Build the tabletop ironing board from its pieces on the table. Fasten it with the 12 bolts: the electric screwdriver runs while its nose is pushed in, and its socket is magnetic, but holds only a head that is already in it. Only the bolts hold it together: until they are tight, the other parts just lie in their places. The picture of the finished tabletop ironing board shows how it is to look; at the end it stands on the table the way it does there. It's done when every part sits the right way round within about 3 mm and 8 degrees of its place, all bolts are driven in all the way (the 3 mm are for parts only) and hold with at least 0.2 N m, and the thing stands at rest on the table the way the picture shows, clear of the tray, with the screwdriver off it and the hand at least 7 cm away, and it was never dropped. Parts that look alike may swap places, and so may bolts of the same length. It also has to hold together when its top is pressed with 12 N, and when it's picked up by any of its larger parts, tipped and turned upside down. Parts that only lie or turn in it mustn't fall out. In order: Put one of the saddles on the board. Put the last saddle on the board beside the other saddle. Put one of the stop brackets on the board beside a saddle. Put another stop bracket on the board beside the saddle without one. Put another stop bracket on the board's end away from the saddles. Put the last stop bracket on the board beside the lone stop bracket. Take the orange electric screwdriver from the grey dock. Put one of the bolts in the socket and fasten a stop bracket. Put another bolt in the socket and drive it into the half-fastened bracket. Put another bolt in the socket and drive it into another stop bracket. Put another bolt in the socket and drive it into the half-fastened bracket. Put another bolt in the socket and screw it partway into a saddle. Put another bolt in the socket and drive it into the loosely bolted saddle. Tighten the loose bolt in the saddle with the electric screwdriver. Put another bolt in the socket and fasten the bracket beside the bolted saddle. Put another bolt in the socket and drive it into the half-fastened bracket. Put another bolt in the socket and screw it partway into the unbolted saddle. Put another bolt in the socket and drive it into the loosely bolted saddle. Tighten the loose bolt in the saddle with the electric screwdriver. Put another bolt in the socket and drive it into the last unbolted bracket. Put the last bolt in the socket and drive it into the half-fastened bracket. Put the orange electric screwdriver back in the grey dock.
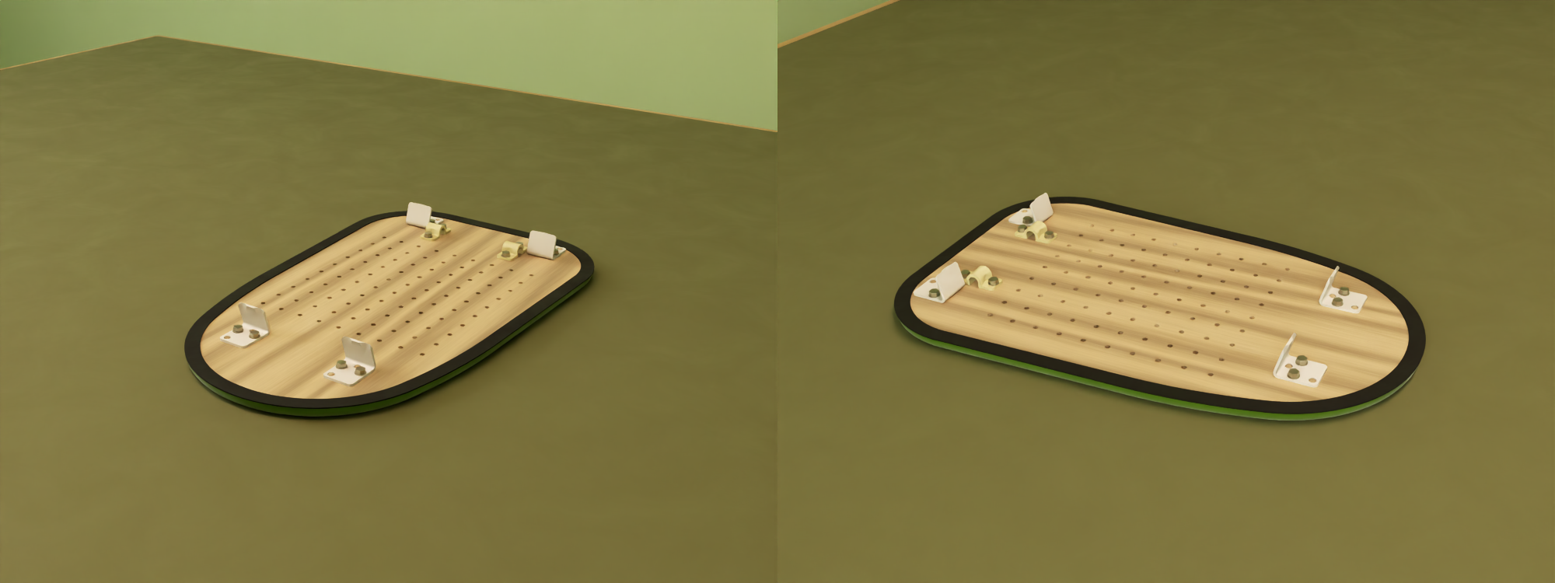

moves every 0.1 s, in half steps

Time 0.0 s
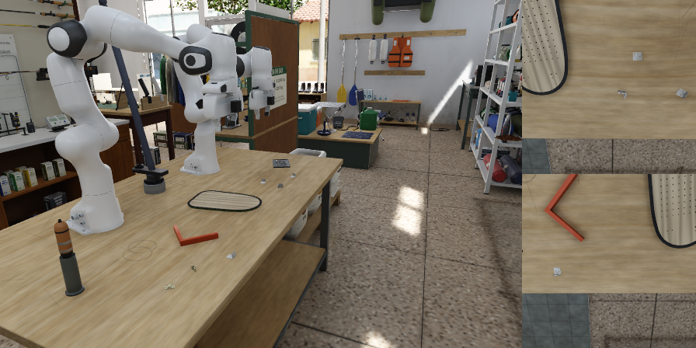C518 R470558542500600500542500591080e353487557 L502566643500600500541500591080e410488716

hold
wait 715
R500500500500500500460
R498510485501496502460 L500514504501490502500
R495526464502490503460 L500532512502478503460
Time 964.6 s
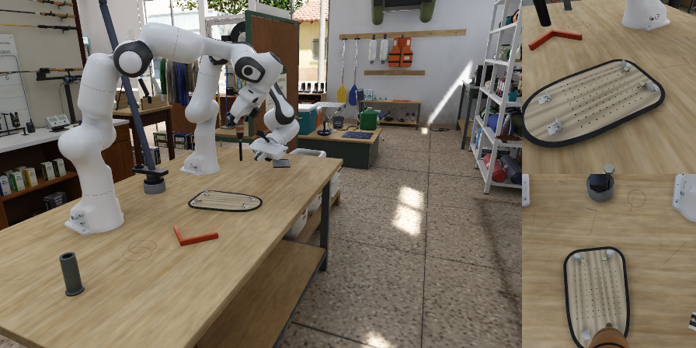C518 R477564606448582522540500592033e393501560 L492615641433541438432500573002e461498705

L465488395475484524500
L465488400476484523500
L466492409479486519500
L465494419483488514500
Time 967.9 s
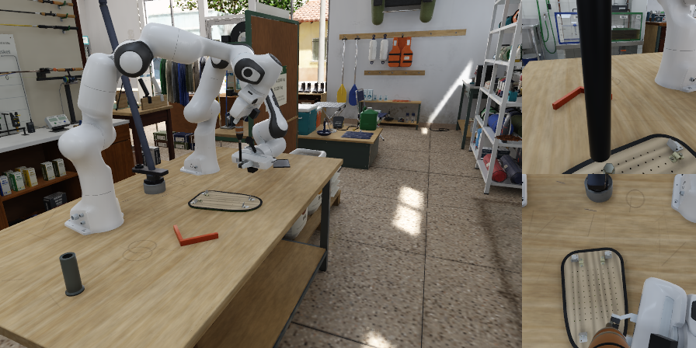C518 R476565608448582522540500592033e393501560 L477613609437514424423500564002e466504694

R499508510
R499510505 L500498500
R498508501
R500506500
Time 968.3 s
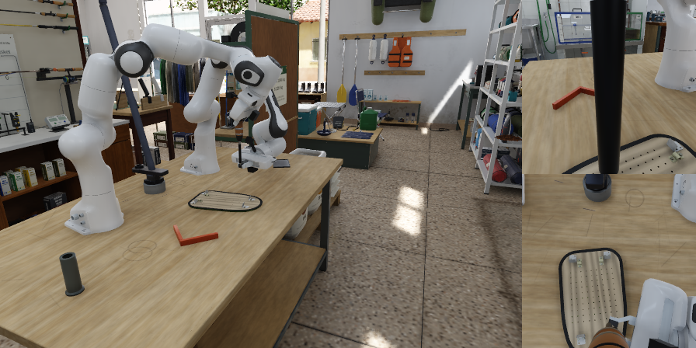C518 R476567609448582522540500592033e393501560 L477613609437515424423500564002e466503694

R500506500 L499500498
R500508500
R500506500 L499498498500500500509
R500504500
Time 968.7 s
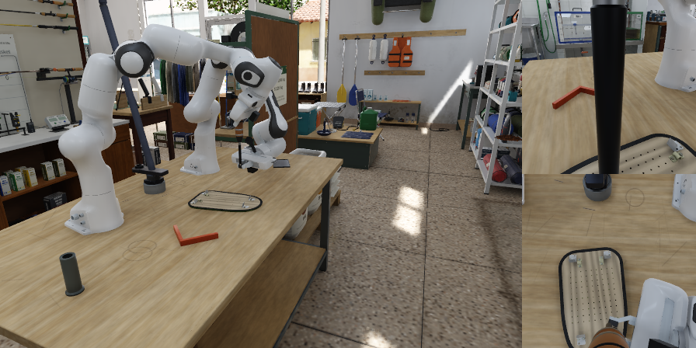C518 R476568609448582522540501592033e393501560 L477613609437515424423500564002e466504694

R499506498
R499508498
R499510498
R499510498
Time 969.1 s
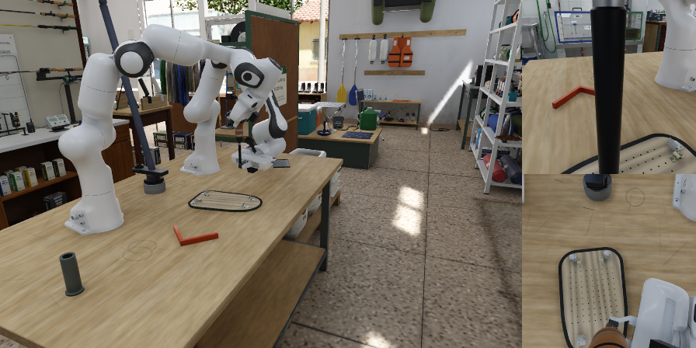C518 R476569609448582522540500592033e393501560 L477613609437515424423500564003e466504694

R499510498 L500496500496500505500
R500508500 L500496500487500510500
L499496498485500513500
L499496498486500512500
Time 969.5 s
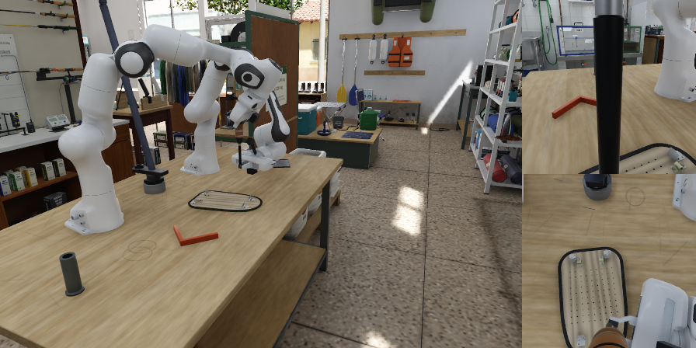C518 R476569609448582523540500592033e393501560 L476613609436505423423499564003e469506694

R498502501 L500496500489500509500
R498498501
R498496501
R500498500 L500498500
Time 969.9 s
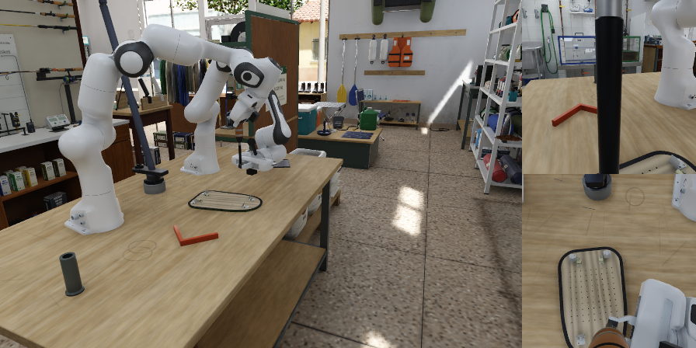C518 R476568609448582523540500592033e393501560 L477613609436500423423500564002e472508694

hold
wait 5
L500500500500500500515
hold
hold
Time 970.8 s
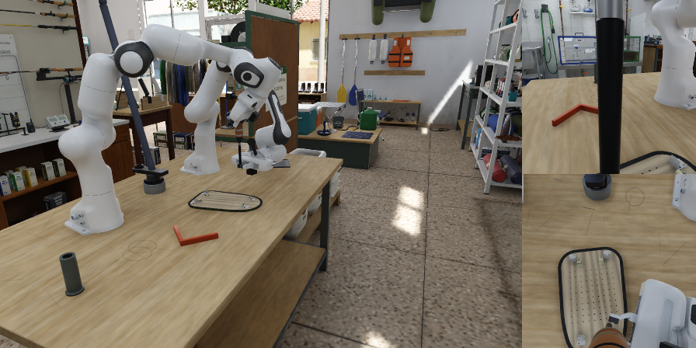C518 R475569609448582523540500592033e393501560 L477613609436500423423500564014e472508694

hold
R500494500
R500484500
R502478499
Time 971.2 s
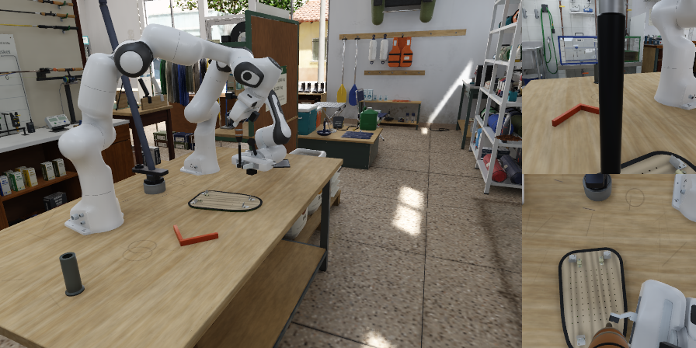C518 R475567609448582523540500592033e393501560 L477613609436500423423500564017e472508694

R502478499
R500484500
R500490500
hold
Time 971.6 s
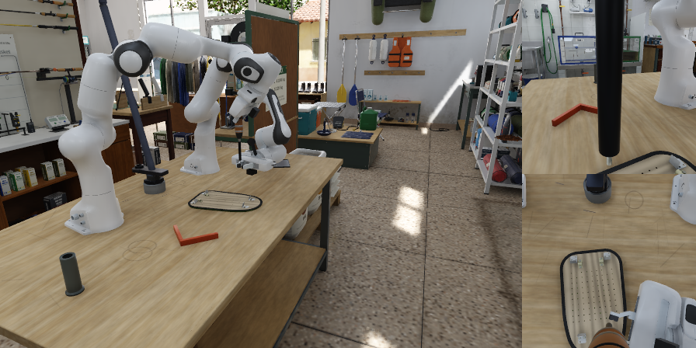C518 R475564609448582523540500592033e392501560 L476613609436500423423500564017e472508694

R500498500
hold
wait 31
R500486500
R497468502
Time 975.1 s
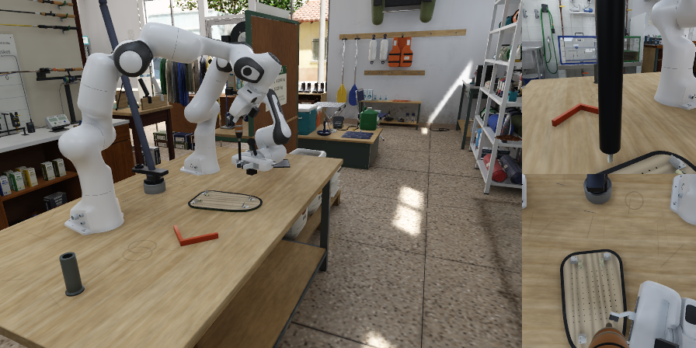C518 R475563609448582523540500592033e392501560 L476613609436500423423500564017e472508694

R473466506 L504510507502500499500
R437484511501500497500 L510528517503502498497
R412500507 L501546518514508488509
R403508496498500497500 L476556507530516471497
